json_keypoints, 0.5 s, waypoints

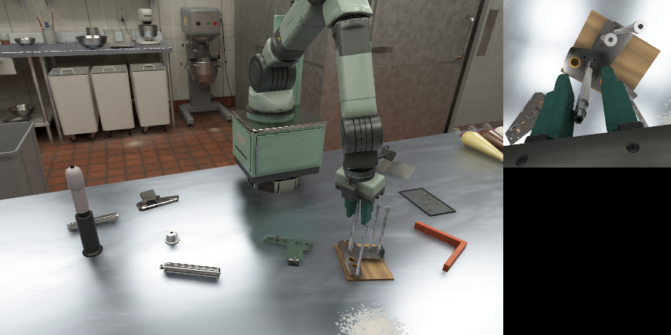R 439 14 129, -9 23 -97, 93 36 -1, 30. Camera 975 -466 579, -84 32 -44, 35 94 1
{"arm": {"points": [449.8, -13.6, 245.1, 415.4, 4.8, 128.9, 461.8, 22.5, 128.6]}}

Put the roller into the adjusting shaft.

{"arm": {"points": [448.4, -14.0, 315.8, 414.1, 4.4, 199.6, 460.5, 22.1, 199.4]}}
